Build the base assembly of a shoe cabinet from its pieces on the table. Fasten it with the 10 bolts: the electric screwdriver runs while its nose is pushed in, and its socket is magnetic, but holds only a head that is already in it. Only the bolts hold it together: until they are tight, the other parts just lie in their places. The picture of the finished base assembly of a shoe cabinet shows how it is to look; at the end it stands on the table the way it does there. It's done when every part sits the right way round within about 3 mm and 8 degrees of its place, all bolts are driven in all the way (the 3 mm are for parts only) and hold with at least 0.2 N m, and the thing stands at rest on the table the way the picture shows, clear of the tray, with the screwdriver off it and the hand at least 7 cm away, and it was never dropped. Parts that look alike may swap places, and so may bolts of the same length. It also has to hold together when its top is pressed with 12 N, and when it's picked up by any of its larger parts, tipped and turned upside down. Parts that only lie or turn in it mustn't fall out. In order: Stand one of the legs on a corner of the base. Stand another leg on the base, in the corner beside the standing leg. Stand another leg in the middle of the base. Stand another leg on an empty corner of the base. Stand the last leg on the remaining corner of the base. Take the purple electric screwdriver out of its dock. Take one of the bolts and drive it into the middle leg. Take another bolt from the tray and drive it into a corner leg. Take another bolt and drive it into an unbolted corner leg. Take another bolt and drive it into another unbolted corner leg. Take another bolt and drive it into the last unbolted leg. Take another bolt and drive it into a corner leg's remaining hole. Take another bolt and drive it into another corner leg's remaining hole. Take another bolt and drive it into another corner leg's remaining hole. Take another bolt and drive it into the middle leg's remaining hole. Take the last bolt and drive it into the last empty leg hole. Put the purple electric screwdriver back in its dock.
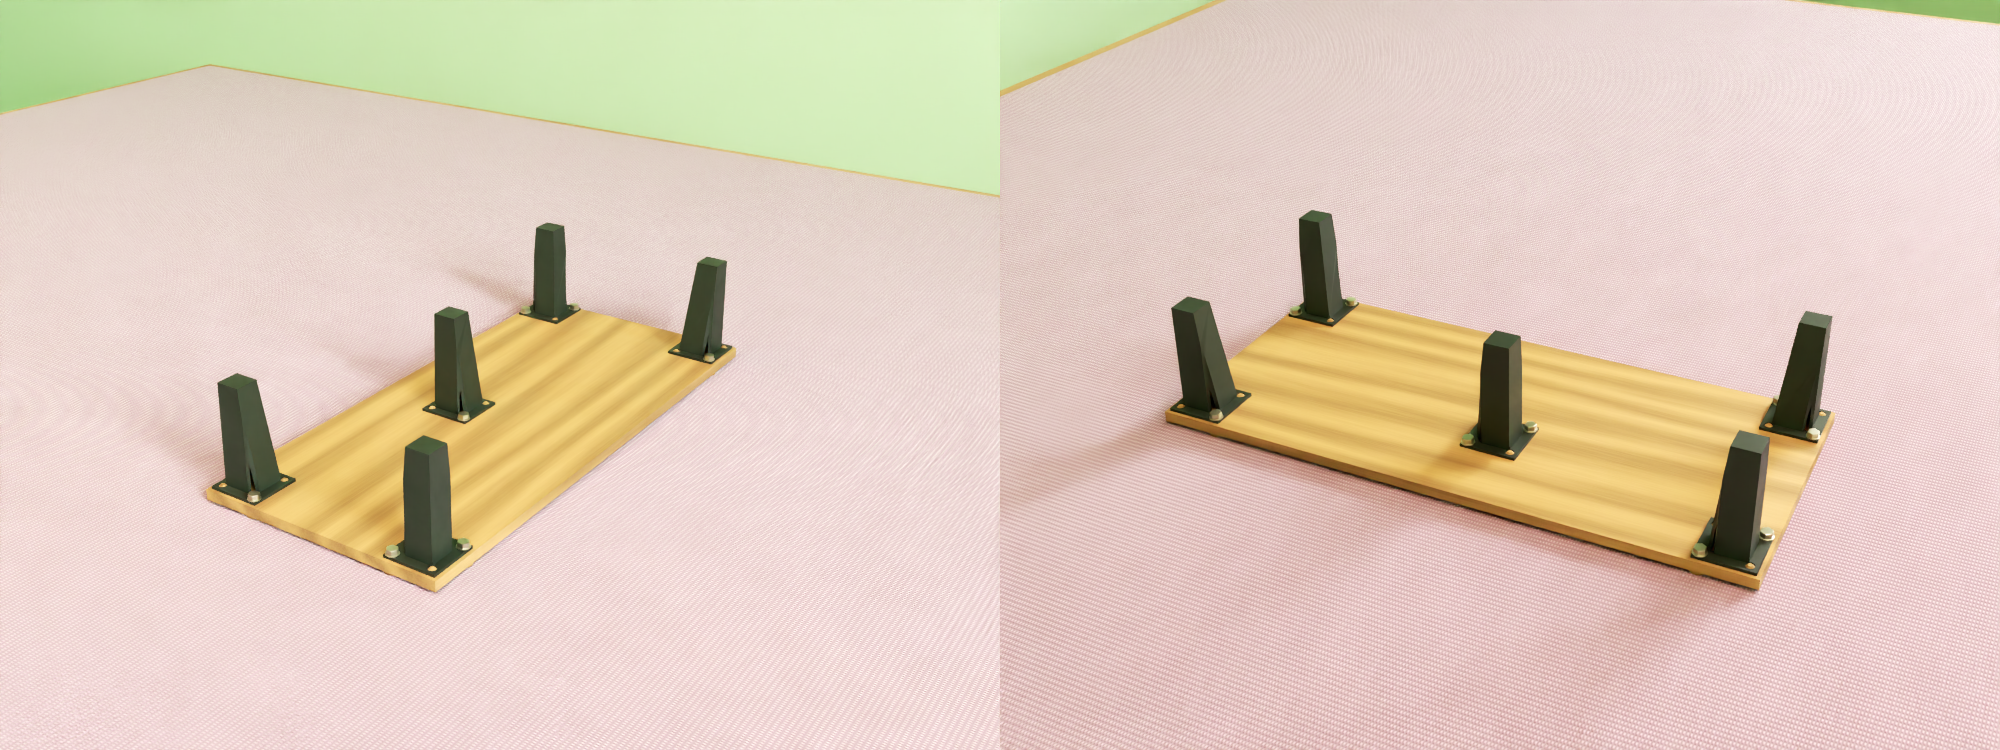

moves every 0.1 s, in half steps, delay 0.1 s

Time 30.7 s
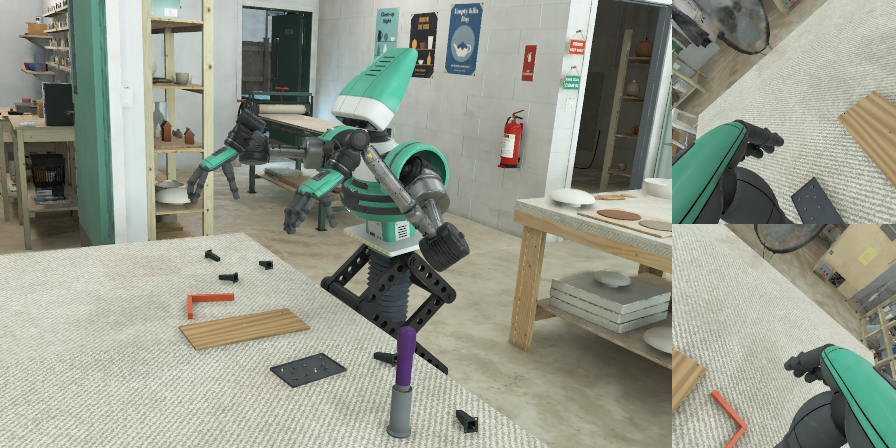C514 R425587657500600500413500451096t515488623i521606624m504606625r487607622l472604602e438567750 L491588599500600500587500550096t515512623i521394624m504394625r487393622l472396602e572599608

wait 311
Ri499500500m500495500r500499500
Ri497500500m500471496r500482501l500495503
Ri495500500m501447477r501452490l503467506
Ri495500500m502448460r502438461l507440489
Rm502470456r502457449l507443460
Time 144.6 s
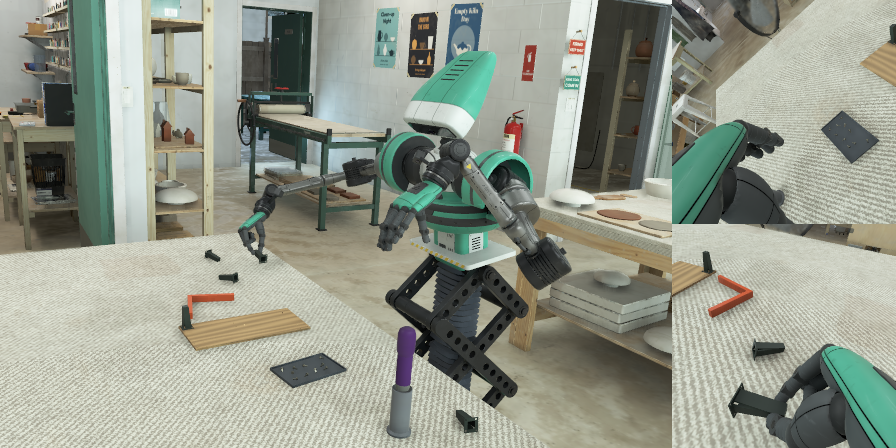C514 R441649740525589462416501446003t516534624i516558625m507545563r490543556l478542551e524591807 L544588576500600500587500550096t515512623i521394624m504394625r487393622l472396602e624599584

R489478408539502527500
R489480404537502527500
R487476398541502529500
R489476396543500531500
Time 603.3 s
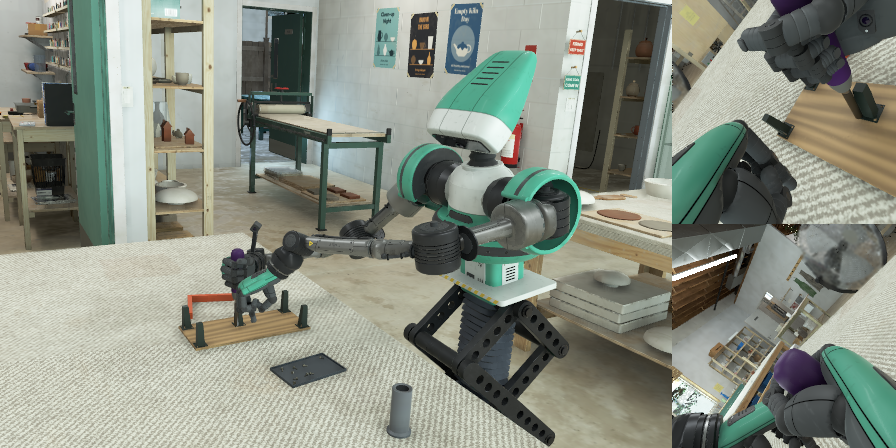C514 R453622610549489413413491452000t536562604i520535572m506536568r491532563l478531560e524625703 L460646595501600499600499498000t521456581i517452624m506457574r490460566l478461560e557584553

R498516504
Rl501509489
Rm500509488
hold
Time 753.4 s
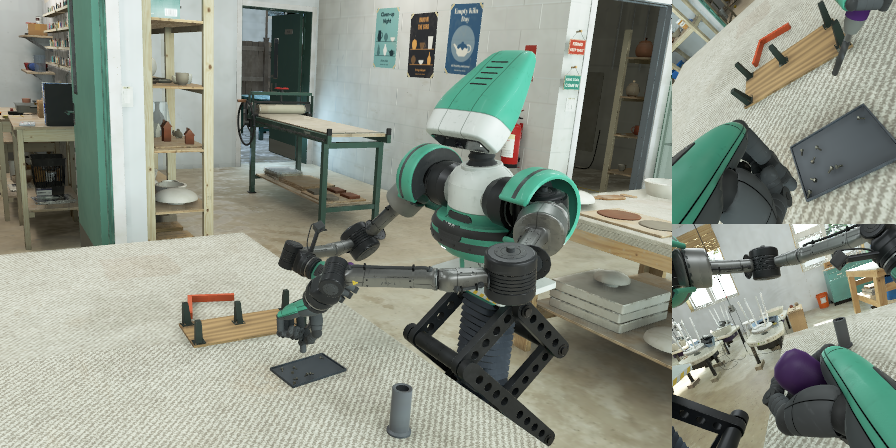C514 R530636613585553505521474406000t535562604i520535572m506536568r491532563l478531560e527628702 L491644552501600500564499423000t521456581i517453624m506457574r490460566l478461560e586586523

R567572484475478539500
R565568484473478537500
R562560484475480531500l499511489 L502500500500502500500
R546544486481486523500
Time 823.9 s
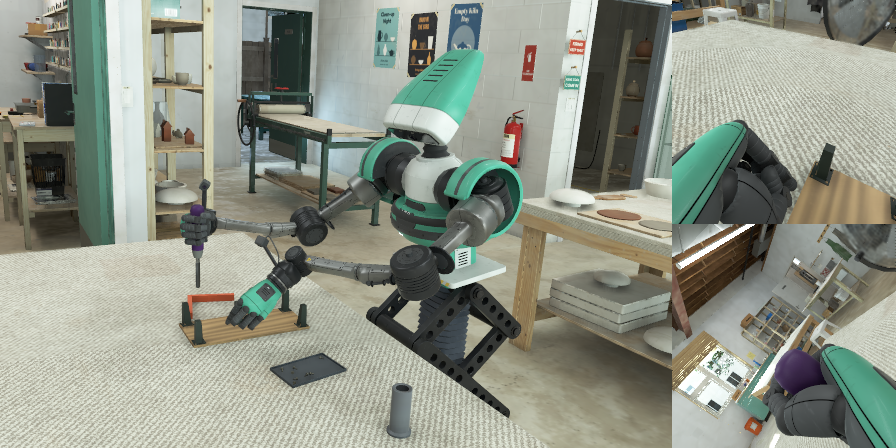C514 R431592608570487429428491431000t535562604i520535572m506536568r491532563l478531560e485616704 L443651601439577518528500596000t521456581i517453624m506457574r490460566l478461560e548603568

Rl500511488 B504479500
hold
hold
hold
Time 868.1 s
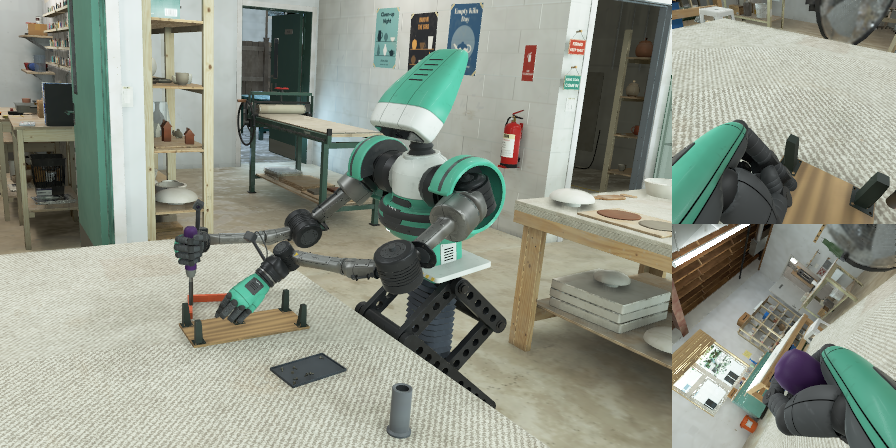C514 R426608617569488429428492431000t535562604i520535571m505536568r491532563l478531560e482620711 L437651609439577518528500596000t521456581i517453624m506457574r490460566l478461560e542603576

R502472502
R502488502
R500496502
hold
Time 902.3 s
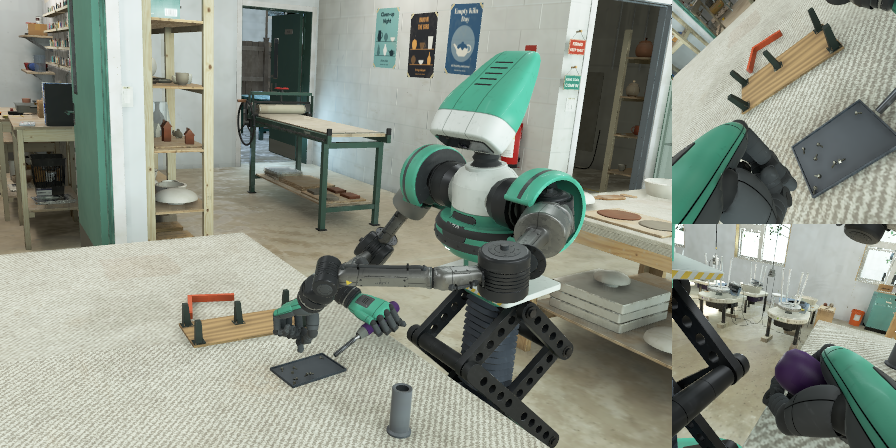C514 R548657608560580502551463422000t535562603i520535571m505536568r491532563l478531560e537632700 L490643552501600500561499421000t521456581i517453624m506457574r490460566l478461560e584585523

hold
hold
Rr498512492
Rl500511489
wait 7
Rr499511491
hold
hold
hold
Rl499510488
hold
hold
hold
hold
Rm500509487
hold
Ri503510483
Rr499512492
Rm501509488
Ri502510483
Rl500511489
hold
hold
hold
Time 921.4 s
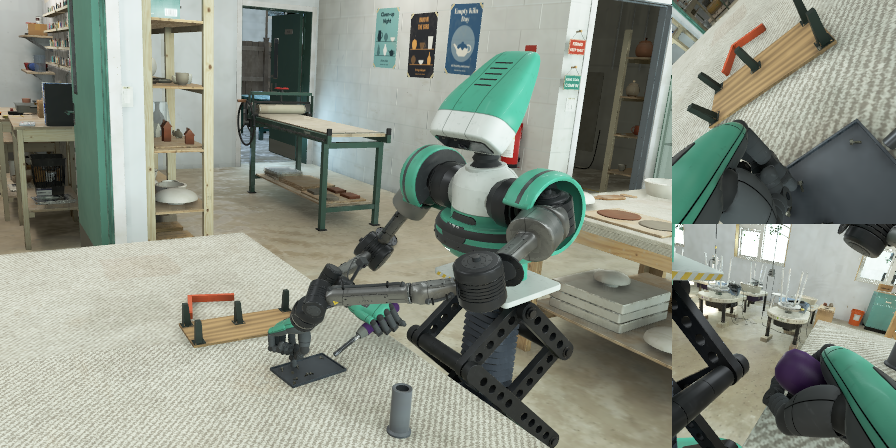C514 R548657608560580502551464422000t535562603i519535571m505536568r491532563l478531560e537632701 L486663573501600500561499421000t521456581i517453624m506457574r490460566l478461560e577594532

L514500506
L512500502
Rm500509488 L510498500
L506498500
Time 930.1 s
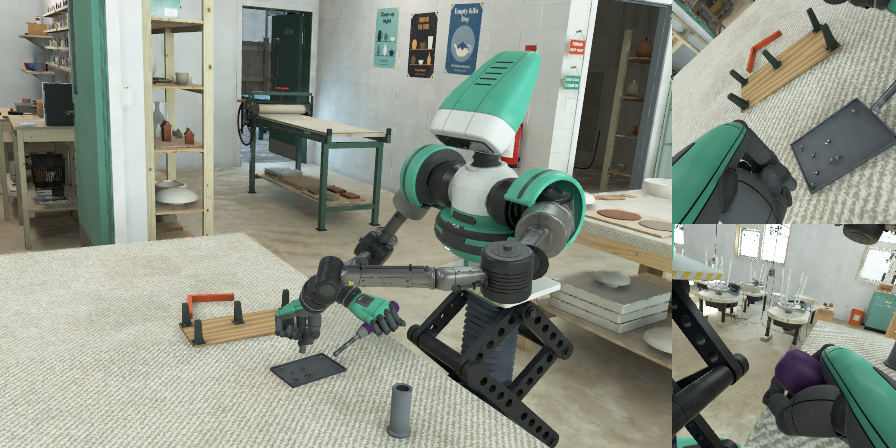C514 R548657608560580502551464422000t535562603i519535571m505536568r491532563l478531560e537632700 L491643551501600500561499421000t521456581i517453624m506457574r490460566l478461560e586585522

R465468471505504482500
R453456462505506478500
R447452458505508474500
R451458460505508474500
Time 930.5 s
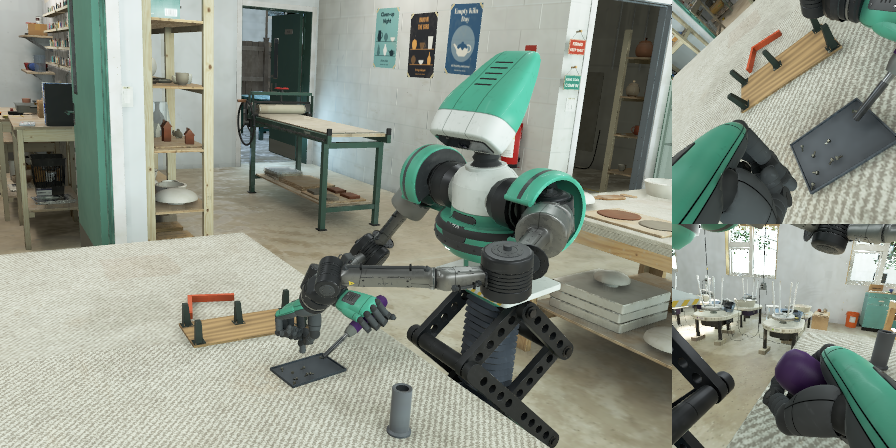C514 R540650602571570503543460419000t535562603i519535571m505536568r491532563l478531560e533632693 L491643551501600500561499421000t521456581i517453624m506457574r490460566l478461560e586585522

R459474467505506478500i502510484
R471490477504504486500
R484504487
R492510494
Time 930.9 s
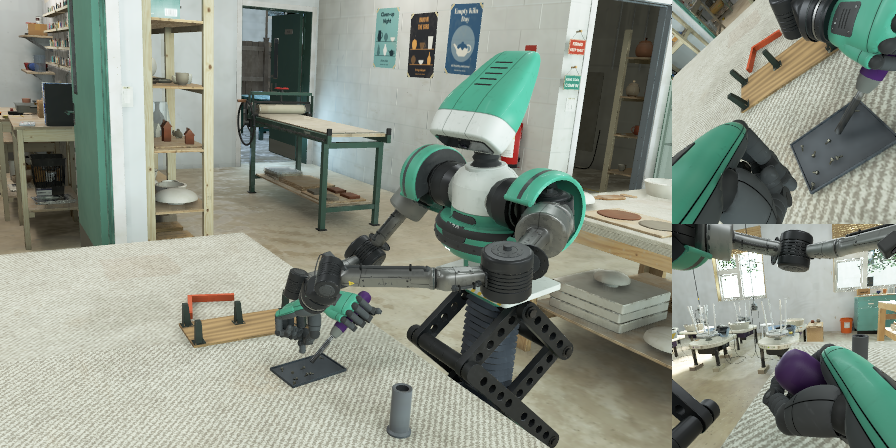C514 R533646595581558502533457416000t535562603i520535571m505536568r491532563l478531560e529631682 L491643551501600500561499421000t521456581i517453624m506457574r490460566l478461560e586585522

R494510496
R496506496
hold
hold
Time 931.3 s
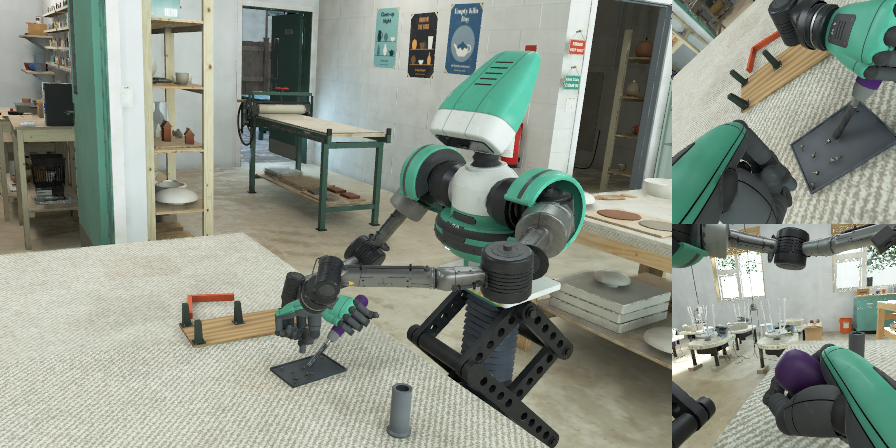C514 R532647594581559502534457416000t535562603i520535572m505536568r491532563l478531560e529631681 L491643551501600500561499421000t521456581i517453624m506457574r490460566l478461560e586585522

hold
Rl499510488
Rr499512492
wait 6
R500498500500500500500l500511488
Ri503510483
hold
hold
hold
hold
Ri502510483
hold
hold
hold
hold
Rl500511489
hold
Rr498511491
hold
hold
hold
Ri501510483
hold
hold
Rr499512492
hold
hold
hold
hold
Ri502510483l499510488
hold
hold
hold
hold
hold
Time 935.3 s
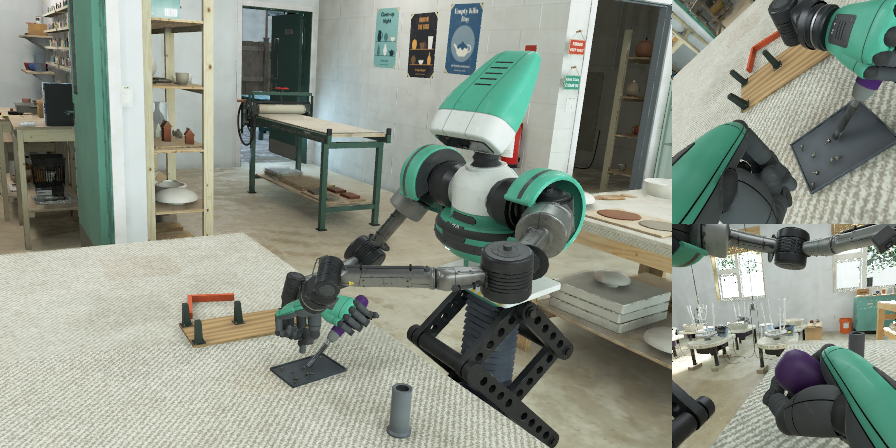C514 R532647594581559502534457416000t535562603i519535571m505536568r491532563l478531560e529631681 L491643551501600500561499421000t521456581i517453624m506457574r490460566l478461560e586585522

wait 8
Rl500511489
hold
R498498496500502500500i503510484
R496496494r499511491
R494494494
R494492496
R494494496
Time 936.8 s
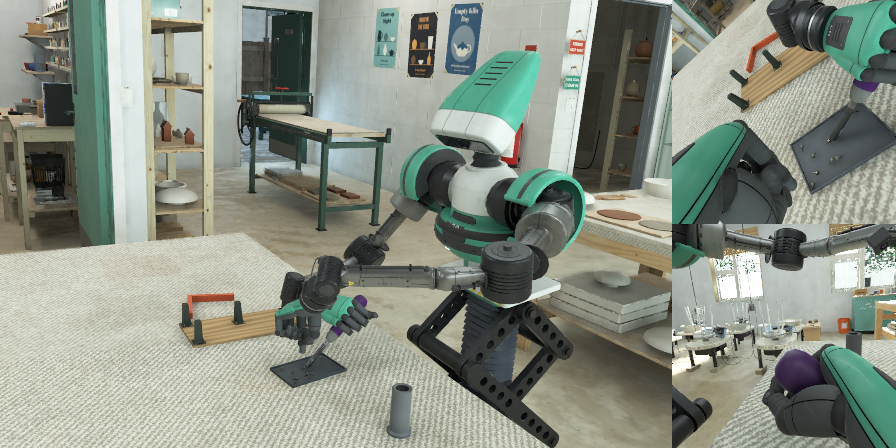C514 R531647593581558501533457416000t536562603i520535571m505536568r491532563l478531560e529630680 L491643551501600500561499421000t521456581i517453624m506457574r490460566l478461560e586585522

R494496496
R494498496i502510483
R496500498
R496502498
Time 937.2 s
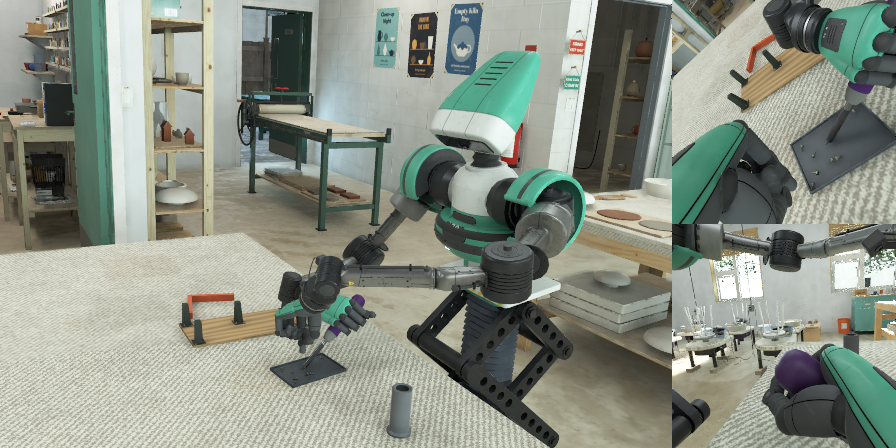C514 R530646593581558501533457416000t536562603i520535571m505536568r491532563l478531560e528630679 L491643551501600500561499421000t521456581i517453624m506457574r490460566l478461560e586585522

R496504498
R498504498
R498504498r499512492
R496504498
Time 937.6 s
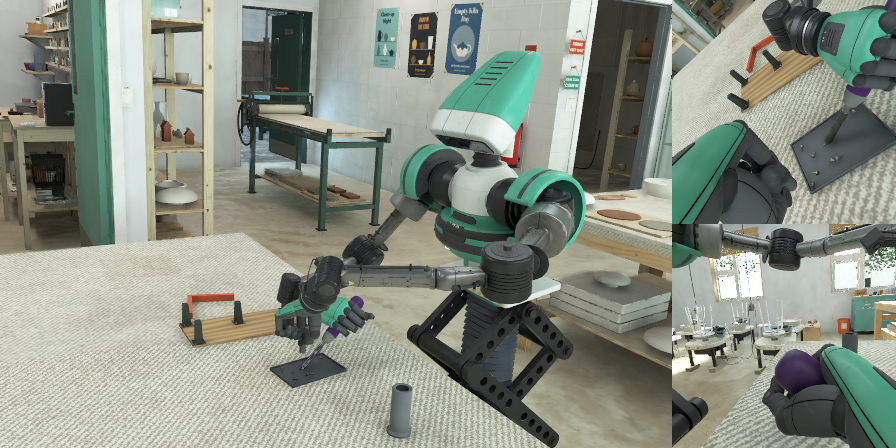C514 R529647592581559501533456416000t536562603i520535571m505536568r491532563l478531560e528630678 L491643551501600500561499421000t521456581i517453624m506457574r490460566l478461560e586585522

R490504498
R484502497500502500500
R482502495i501510483
R482500493
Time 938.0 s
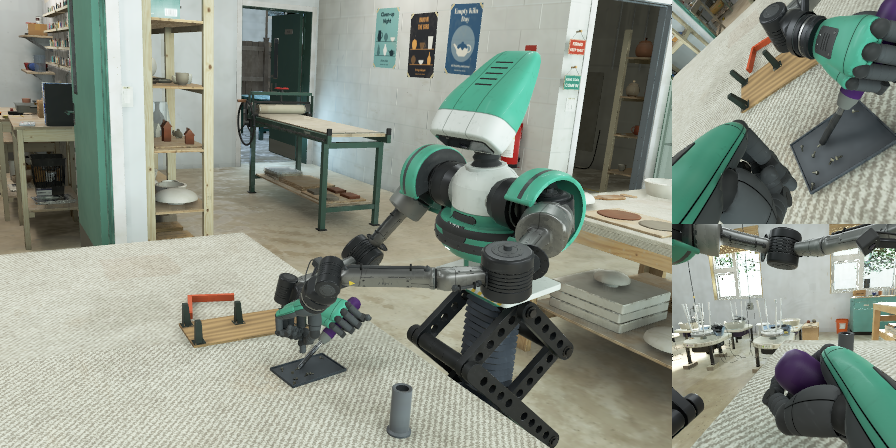C514 R526648592580560500533456416000t536562603i520535571m505536568r491532563l478531560e527629677 L491643551501600500561499421000t521456581i517453624m506457574r490460566l478461560e586585522

R482500489
R477500483
R477500481
R477500481
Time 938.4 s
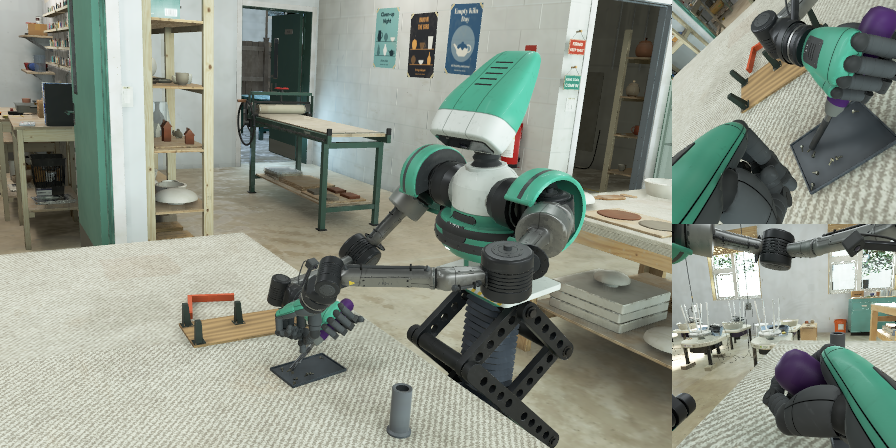C514 R522648588580560500533456416000t535562603i519535571m505536568r491532563l478532560e524626672 L491643551501600500561499421000t521456581i517453624m506457574r490460566l478461560e586585522

R484504489500500502500
R494512496496500506500
R502516502494500508500i502510483
R502518504492500508500
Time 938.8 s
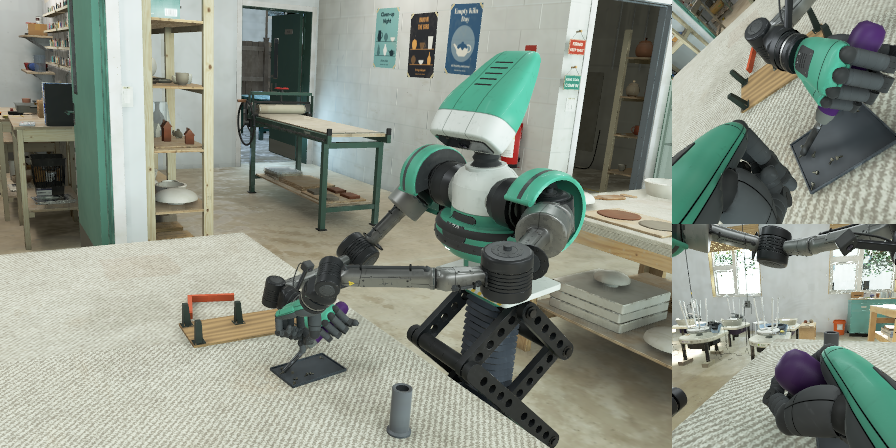C514 R519650587578563499535455417000t535562603i519535571m505536568r491532563l478532560e523625669 L491643551501600500561499421000t521456581i517453624m506457574r490460566l478461560e586585522

R502516504492500508500
R502514502494502508500
hold
R500502498l499510488
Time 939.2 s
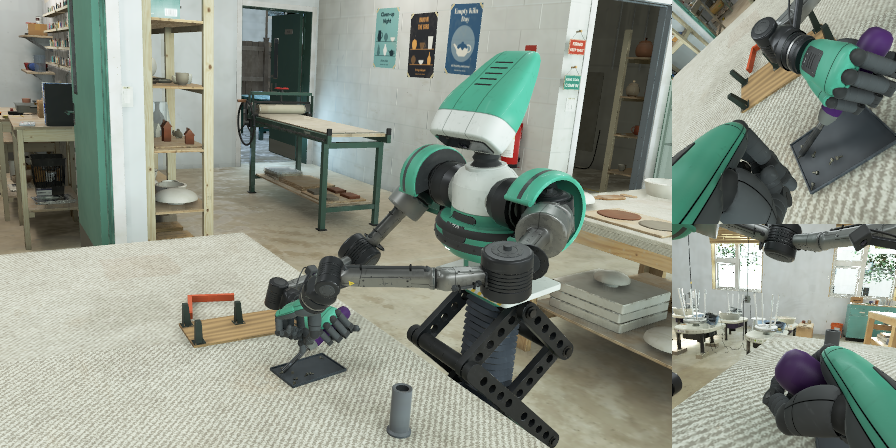C514 R520653587574568495537453420000t535562603i519535571m505536568r491532563l478532560e524627671 L491643551501600500561499421000t521456581i517453624m506457574r490460566l478461560e586585522

R500498498500500500500
R498500498
hold
hold
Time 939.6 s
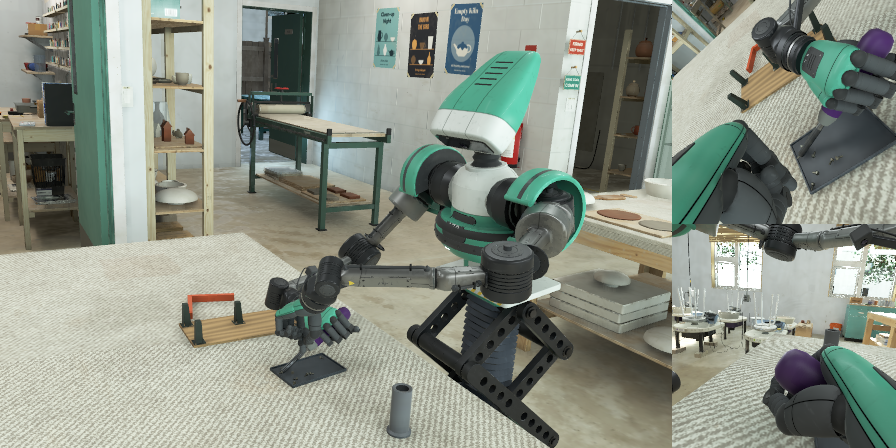C514 R520654587573568494537453420000t535562603i520535571m505536568r491532563l478531560e525627671 L491643551501600500561499421000t521456581i517453624m506457574r490460566l478461560e586585522

hold
hold
Rr499511491
Rl500511488
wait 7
Ri503510484
R498500502504496504500
R496502508514488512500
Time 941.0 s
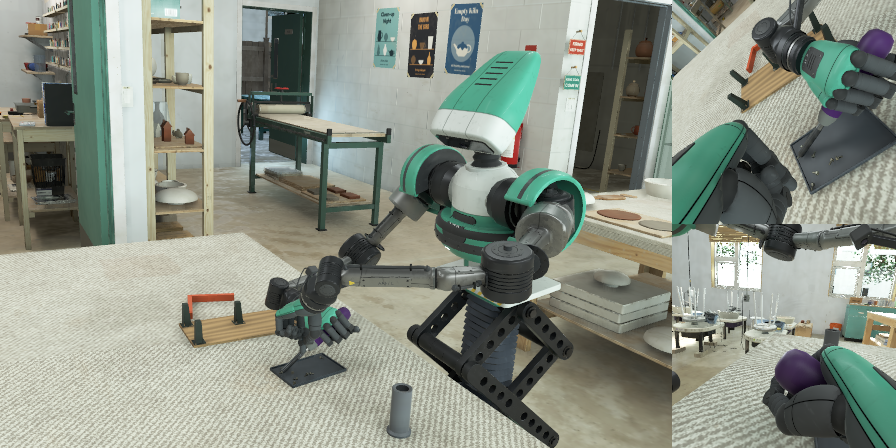C514 R520654587573568495537454420000t536562603i520535571m505536568r491532563l478531560e524626671 L491643551501600500561499421000t521456581i517453624m506457574r490460566l478461560e586585522

R494504510517486515500
R496502508510490510500l500511489
R500500500500500500500i502510484
R504498492486510490500r498512492
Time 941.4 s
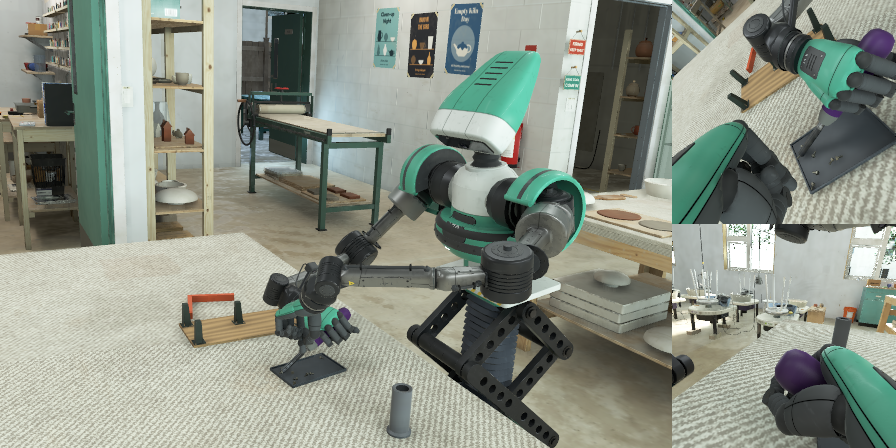C514 R519655589568573505546463419000t536562603i520535571m506536568r491532563l478531560e522624670 L491643551501600500561499421000t521456581i517453624m506457574r490460566l478461560e586585522

R506496488477518483500
R506492486475520479500
R506492488479516483500
R504496492488508490500
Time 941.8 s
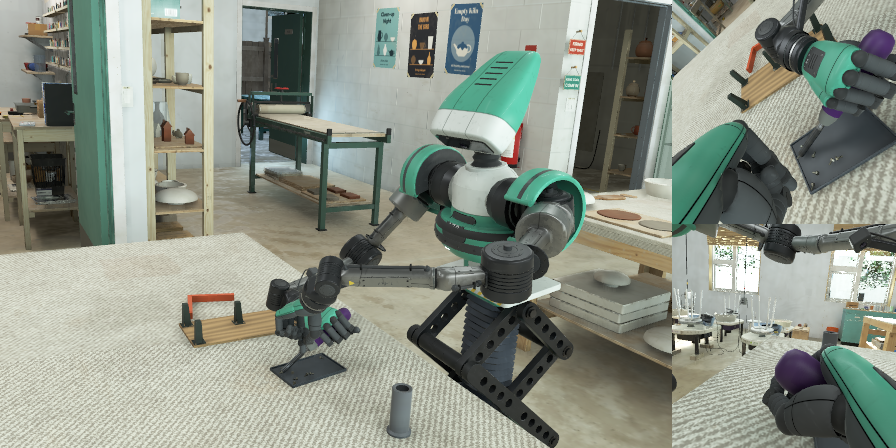C514 R520654586575566489533449421000t536562603i520535572m505536568r490532563l478532560e526628672 L491643551501600500561499421000t521456581i517453624m506457574r490460566l478461560e586585522

R500500500500498500500i501510483
R496502508514488512500
R496502512519486515500
R502500510512492510500l499510488e484488505
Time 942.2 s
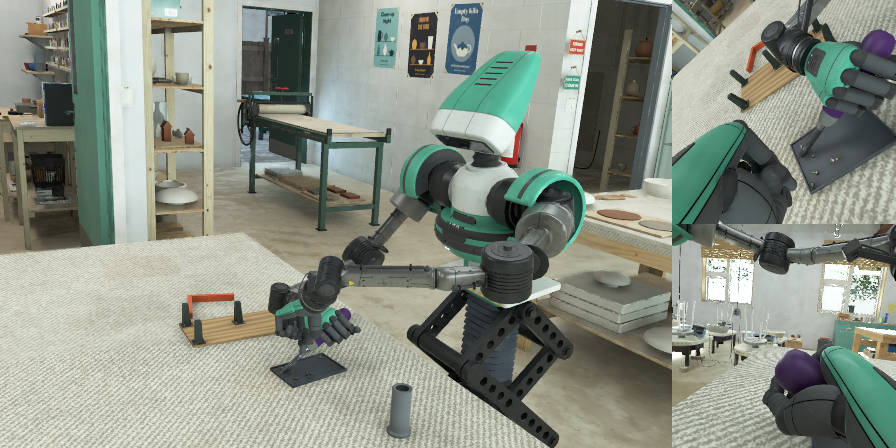C514 R520654586575565488533447422000t536562603i519535571m505536568r490532563l478532560e527628672 L491643551501600500561499421000t521456581i517453624m506457574r490460566l478461560e586585522

R514498514502496506500r499512492
R529500525494498510500
R535502531490500512500
R531500527490500512500
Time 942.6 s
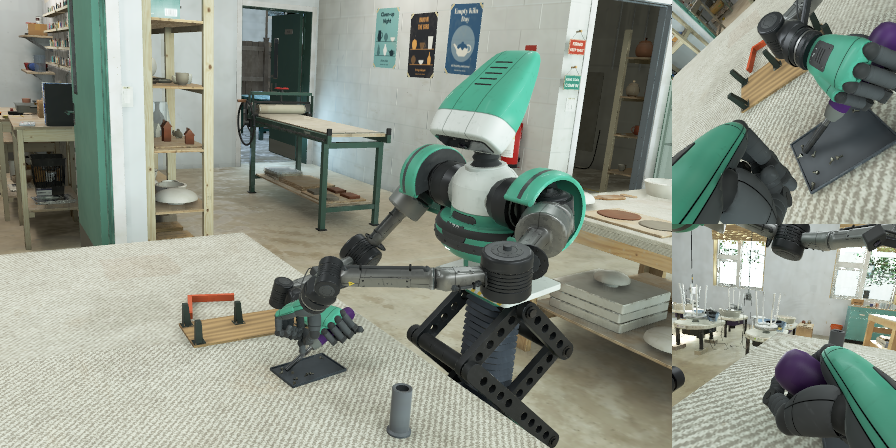C514 R523654589571570493539453421000t535562603i519535571m505536568r491533563l478531560e526628676 L491643551501600500561499421000t521456581i517453624m506457574r490460566l478461560e586585522

R523500517492500510500
hold
R504498502498500502500r499511491
Ri502510483
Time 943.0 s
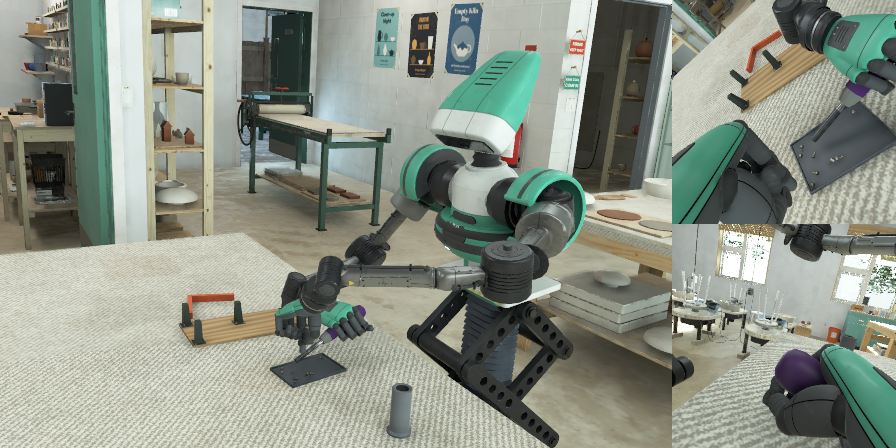C514 R528655593566574489542451423000t535562603i519535571m505536568r491533563l478531560e530631683 L491643551501600500561499421000t521456581i517453624m506457574r490460566l478461560e586585522

R500498500
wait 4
Rl500511489
hold
Rr499512492
hold
hold
hold
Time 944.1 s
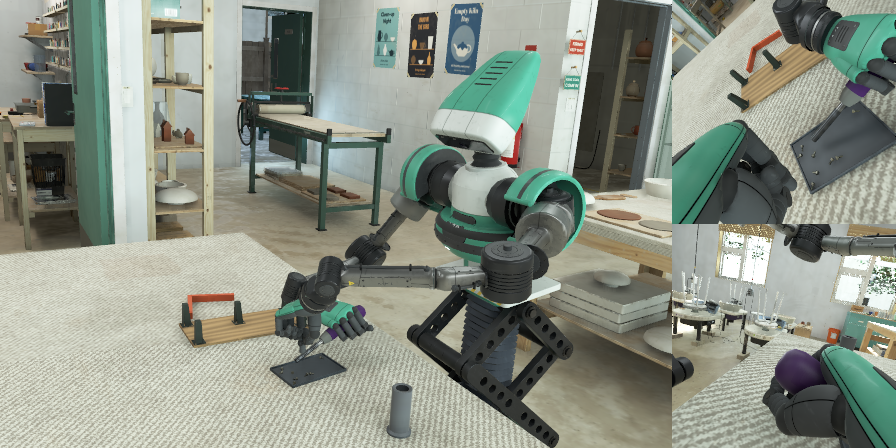C514 R528655593566574489542451424000t535562603i520535571m505536568r491532563l478531560e530631683 L491643551501600500561499421000t521456581i517453624m506457574r490460566l478461560e586585522

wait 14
Rr499511491
hold
hold
hold
hold
hold
Rl499510488
hold
hold
hold
hold
hold
hold
hold
Rr499512492
Ri503510484l500511489
hold
hold
hold
Ri502510483
hold
hold
hold
hold
hold
hold
hold
Ri501510483
hold
hold
hold
Rr498511491
hold
hold
hold
hold
hold
hold
Ri502510483r499512492l500510488
hold
hold
hold
hold
hold
hold
hold
hold
hold
hold
hold
hold
hold
Rr499512491
hold
hold
hold
hold
hold
hold
hold
hold
Rm500509488
hold
hold
hold
hold
hold
R498494496502502498500
R496486490504504494500l499511489
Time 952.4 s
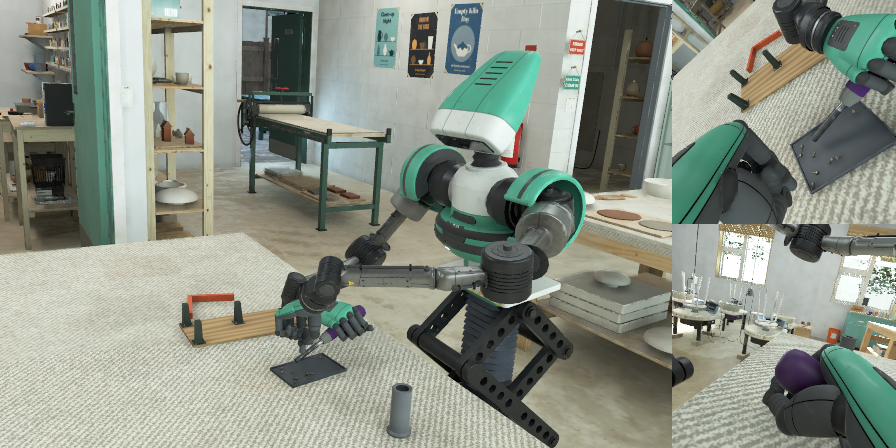C514 R528655593566574489542451424000t536562603i520535571m505536568r491532563l478531560e530631683 L491643551501600500561499421000t521456581i517453624m506457574r490460566l478461560e586585522

R489470478510508486500
R483454467515512477500
R481452461515512473500
R481464465513512476500m501509488r499512492
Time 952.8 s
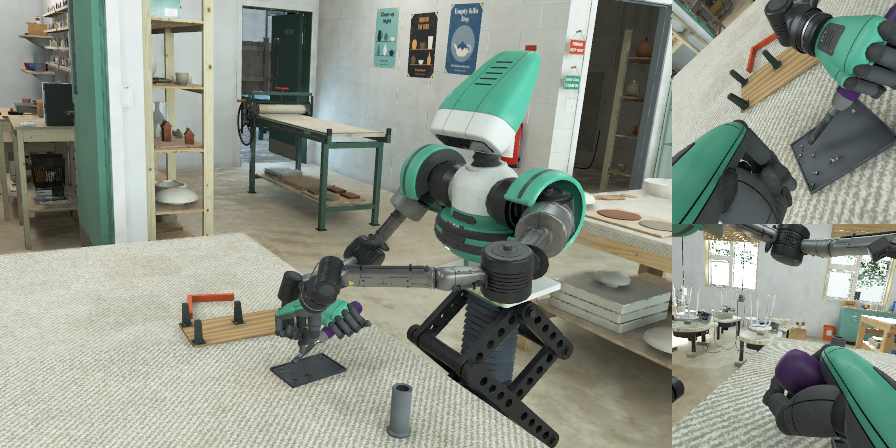C514 R525648588575565490530453417000t536562603i520535571m505536568r491532563l478531560e527629677 L491643551501600500561499421000t521456581i517453624m506457574r490460566l478461560e586585522

R483484475507508484500
R486502486504504494500
R490508492
R492508496
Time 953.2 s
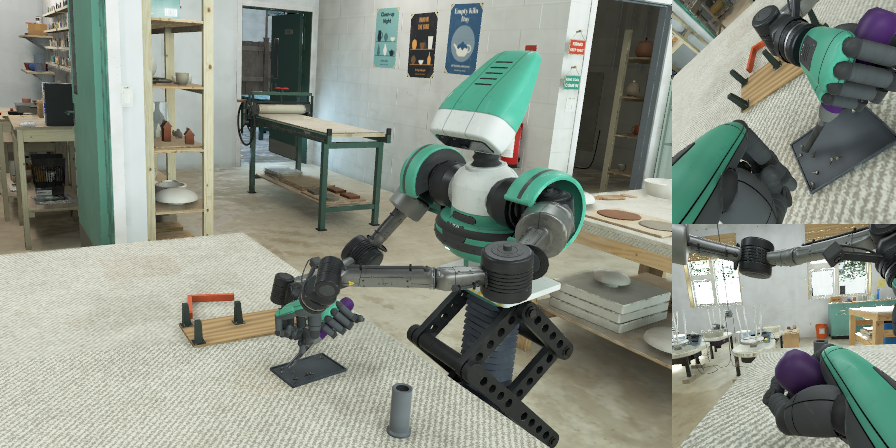C514 R522646583581557490521454414000t536562603i520535571m505536568r491533563l478531560e526628672 L491643551501600500561499421000t521456581i517453624m506457574r490460566l478461560e586585522

R496506498
hold
hold
hold
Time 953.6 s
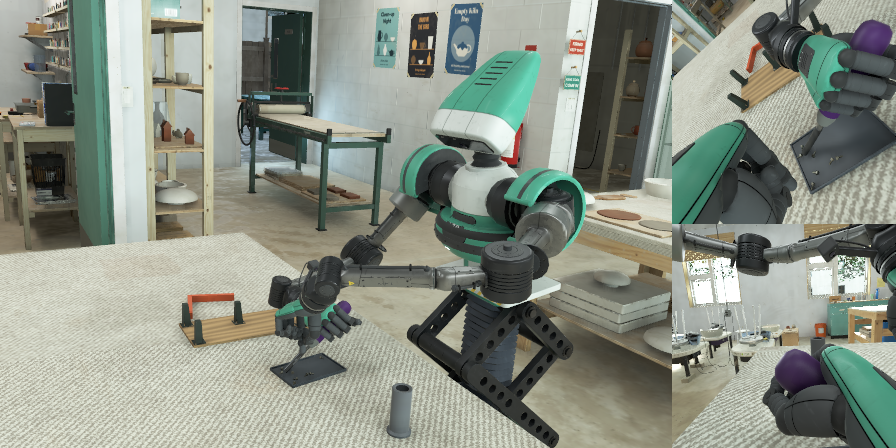C514 R521647582581558490522454414000t536562603i520535571m505536568r491533563l478531560e526628672 L491643551501600500561499421000t521456581i517453624m506457574r490460566l478461560e586585522

hold
hold
hold
Rl500510488
Rr499511491
R500500500i503510483
R500500500500500500500
hold
hold
hold
Ri502510483
Rl500511489
hold
hold
hold
hold
hold
Ri501510483r499512492
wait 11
Ri502510483
Rl499510489
hold
hold
hold
Rr498511491
hold
hold
hold
hold
hold
Rr499512492
hold
hold
hold
Rl500511488
hold
hold
hold
hold
hold
hold
hold
hold
hold
Rr499512491
hold
hold
Rm500509488
hold
hold
hold
hold
hold
R502496498500502500500
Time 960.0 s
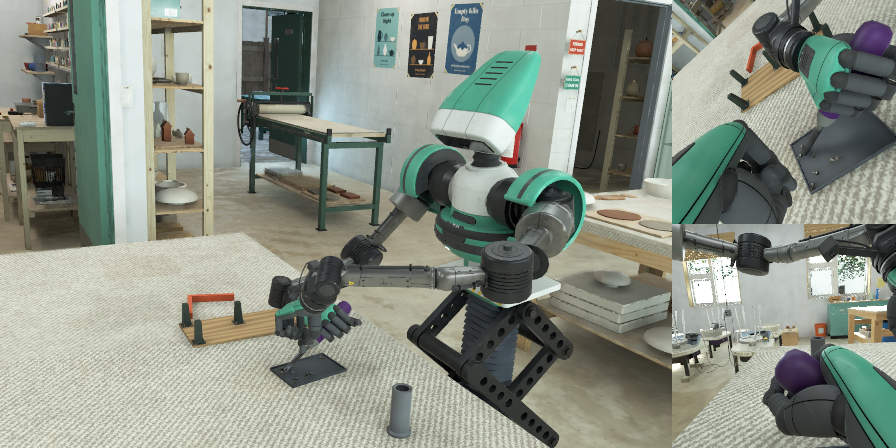C514 R521647582581558490522454414000t536562603i520535571m505536568r491532563l478531560e526628672 L491643551501600500561499421000t521456581i517453624m506457574r490460566l478461560e586585522

R502494496m501509488
R500492498
R498492498
hold
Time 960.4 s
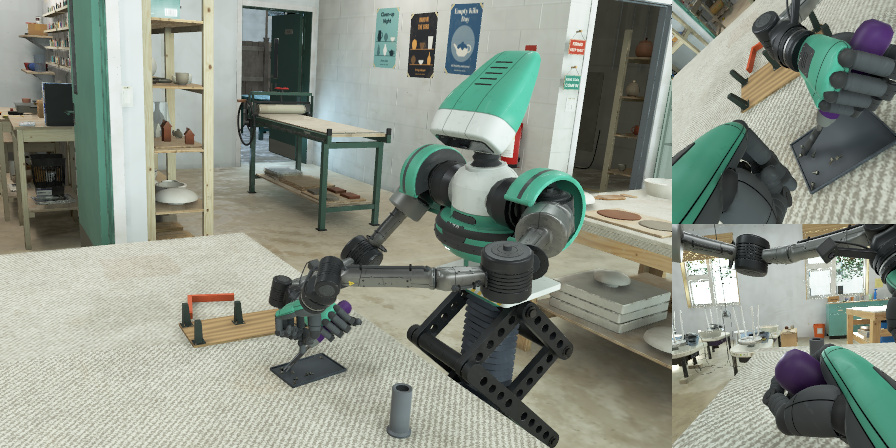C514 R521646582581557489521454414000t536562603i520535571m505536568r491532563l478531560e526628672 L491643551501600500561499421000t521456581i517453624m506457574r490460566l478461560e586585522

R498496498
R498498498
hold
R498500500r499512492
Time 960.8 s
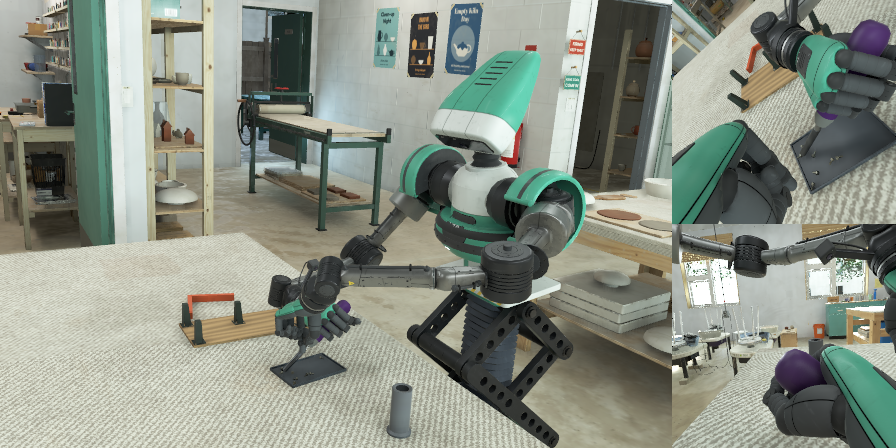C514 R521646581581557489521454414000t536562603i520535571m505536568r491532563l478531560e526628671 L491643551501600500561499421000t521456581i517453624m506457574r490460566l478461560e586585522

hold
R500502500
R500504500
R500504502
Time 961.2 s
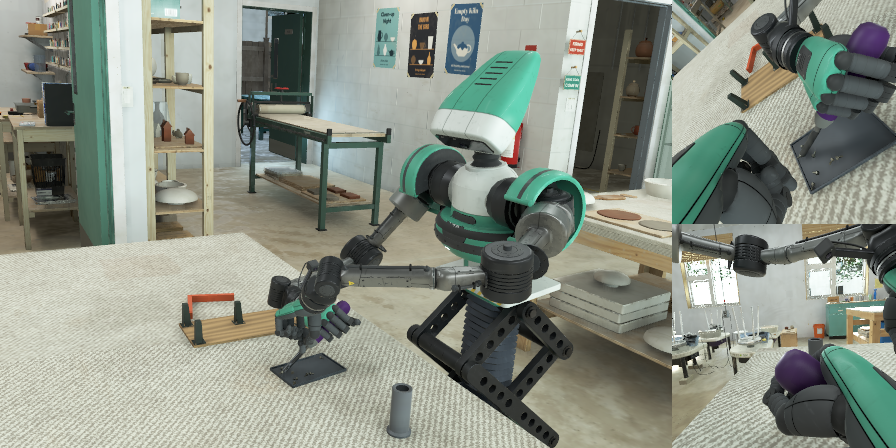C514 R521647581581557489521454414000t536562603i520535571m505536568r491532563l478531560e526628671 L491643551501600500561499421000t521456581i517453624m506457574r490460566l478461560e586585522

R502508504498500504500
R504514504496500508500
R506518506494500512500
R506520506492500512500
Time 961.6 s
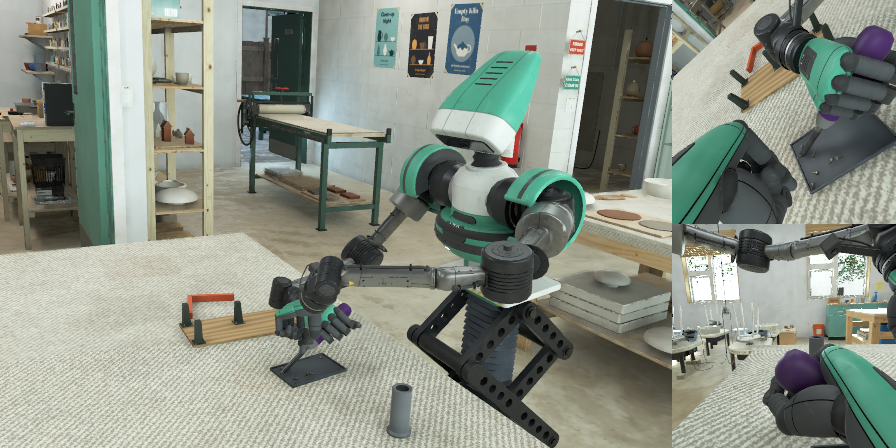C514 R521650582578561488524453415000t536562603i520535571m505536568r491532563l478531560e527628672 L491643551501600500561499421000t521456581i517453624m506457574r490460566l478461560e586585522

R506518504492500510500
R504514504494500508500i503510483l499511489
R504510502
R502506500500500502500
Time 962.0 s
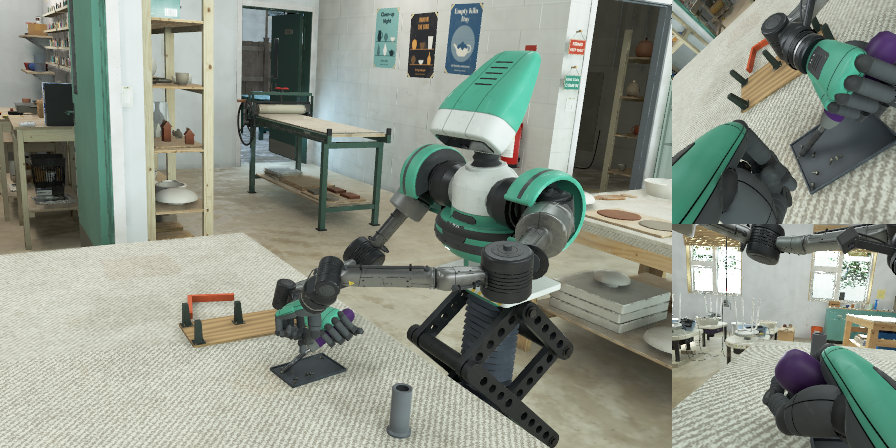C514 R522653583574566485527451417000t536562603i520535572m505536568r491533563l478531560e528630674 L491643551501600500561499421000t521456581i517453624m506457574r490460566l478461560e586585522

hold
R500500498
Ri502510483
Rr499511491
